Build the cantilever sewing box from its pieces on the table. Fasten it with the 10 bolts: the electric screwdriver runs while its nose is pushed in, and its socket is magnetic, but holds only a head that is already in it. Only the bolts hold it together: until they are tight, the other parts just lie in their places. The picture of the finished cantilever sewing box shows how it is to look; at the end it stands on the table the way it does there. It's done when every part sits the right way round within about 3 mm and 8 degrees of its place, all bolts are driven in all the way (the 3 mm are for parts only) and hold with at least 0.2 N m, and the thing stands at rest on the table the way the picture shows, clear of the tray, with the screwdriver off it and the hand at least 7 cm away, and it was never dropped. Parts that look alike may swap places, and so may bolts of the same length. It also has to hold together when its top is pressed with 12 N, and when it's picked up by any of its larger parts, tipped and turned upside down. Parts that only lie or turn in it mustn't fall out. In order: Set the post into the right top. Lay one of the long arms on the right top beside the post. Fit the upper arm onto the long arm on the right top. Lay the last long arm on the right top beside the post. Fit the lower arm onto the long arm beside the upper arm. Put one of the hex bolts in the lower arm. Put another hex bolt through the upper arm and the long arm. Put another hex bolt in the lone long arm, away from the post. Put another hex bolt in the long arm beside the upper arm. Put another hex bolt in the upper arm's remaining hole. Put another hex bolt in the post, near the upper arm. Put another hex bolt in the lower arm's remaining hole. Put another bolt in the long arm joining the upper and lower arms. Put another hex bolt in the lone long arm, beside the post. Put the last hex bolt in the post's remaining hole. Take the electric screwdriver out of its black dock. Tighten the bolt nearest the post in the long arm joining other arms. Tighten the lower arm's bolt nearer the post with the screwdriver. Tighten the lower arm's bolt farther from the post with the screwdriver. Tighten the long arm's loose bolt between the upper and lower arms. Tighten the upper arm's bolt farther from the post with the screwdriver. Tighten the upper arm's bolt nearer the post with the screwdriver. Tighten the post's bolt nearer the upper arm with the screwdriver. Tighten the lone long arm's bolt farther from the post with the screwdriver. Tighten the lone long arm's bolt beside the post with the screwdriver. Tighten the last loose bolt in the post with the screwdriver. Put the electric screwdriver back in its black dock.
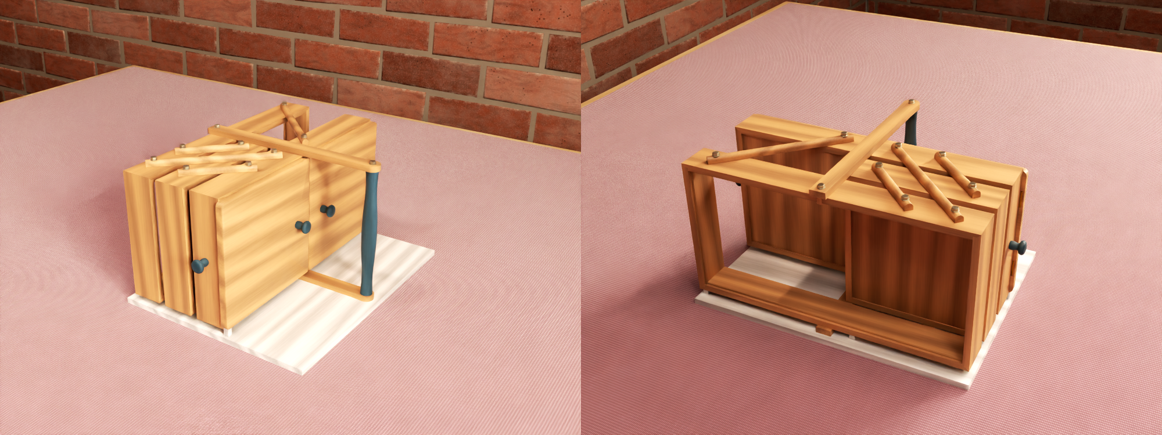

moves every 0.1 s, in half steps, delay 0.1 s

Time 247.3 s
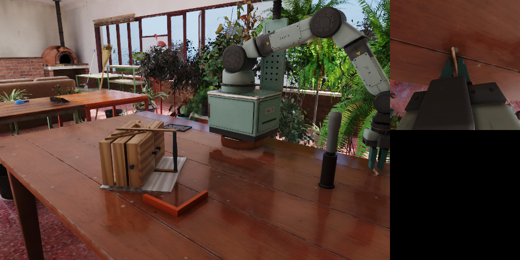C515 R657596475500600500404500529017e616474507

hold
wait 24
R500502500
R500506498
R502510498
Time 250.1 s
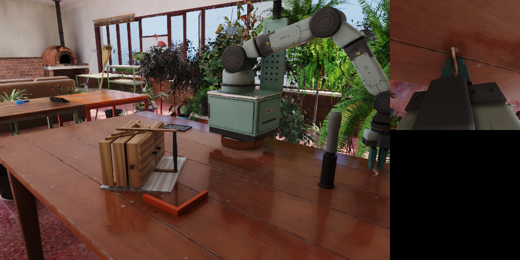C515 R657596475500600500404500529017e616474507

R504508499
R506506499
R509504497
R511502498
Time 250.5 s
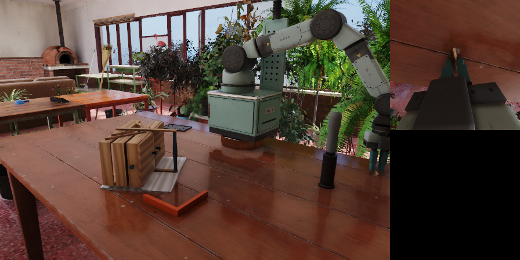C515 R658598474500600500404500529017e617476507

R513500496
R513498496
R515500496
R515502496
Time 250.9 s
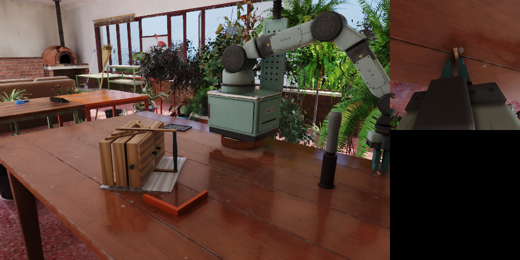C515 R660597474500600500404500529017e617477507

R511502496
R511500496
R511498498
R506496499500502500506
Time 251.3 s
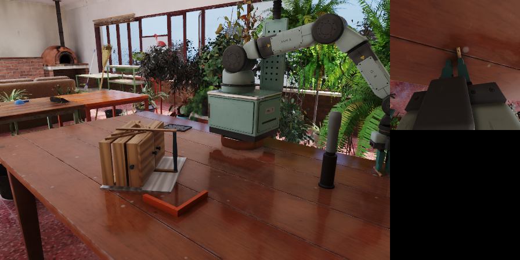C515 R662598473500600500404500529017e618479507

R498494500
R489494502500500500500
R481496505
R479498507
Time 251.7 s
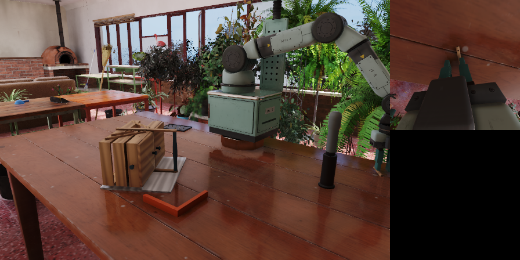C515 R662597473500600500405500530023e618479507

R487500506
hold
hold
hold
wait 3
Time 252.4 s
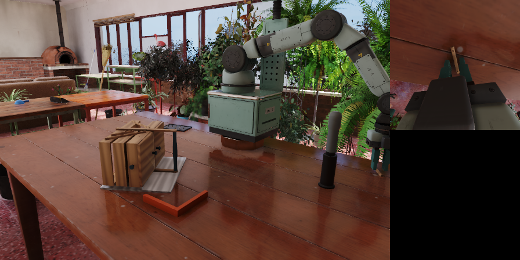C515 R659597474500600500405500530023e617476507

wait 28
R498502500
R498508500500496500500
R498512500
R500512500
hold
R500504500
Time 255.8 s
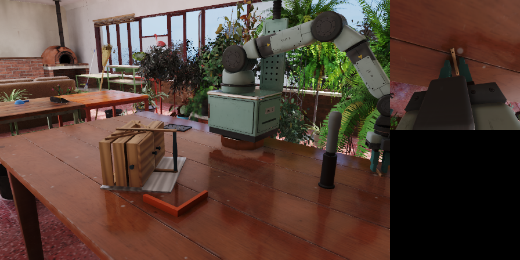C515 R659598474500600500404500528023e617478507

R500502500500500500478
R500502500
hold
hold
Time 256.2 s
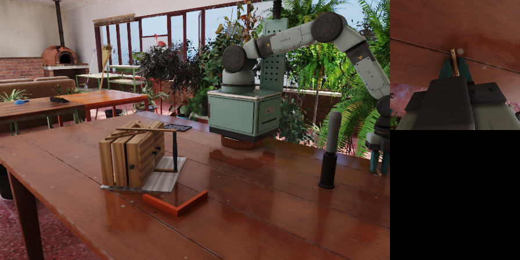C515 R659599474500600500404500528020e617478507

hold
hold
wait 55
R500494500
R500484500
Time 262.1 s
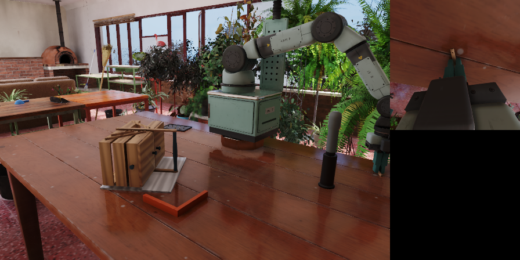C515 R659599474500600500404500528007e617478507

R500460500
R498436500
R496412497
R490398496
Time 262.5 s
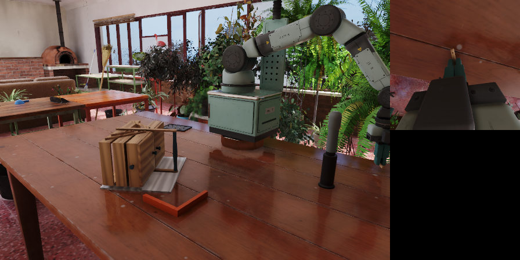C515 R659590474500600500404500528007e616472508

R481392491500502500500
R470394485
R457398479502504500500
R447406477502504502500
